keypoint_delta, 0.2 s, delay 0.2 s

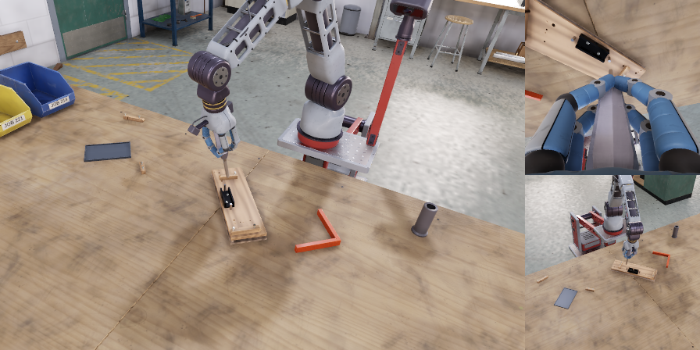R -58 587 899, 13 97 19, -76 -3 65, 0, tips 21 -3 144, 18 7 145, -18 3 145, -18 -7 145. Base. Camera 764, 5 59 80, 100 -9 0

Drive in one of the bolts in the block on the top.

R525484570473506473466507460t497523485i500465476m500466474r500534476 B500500500
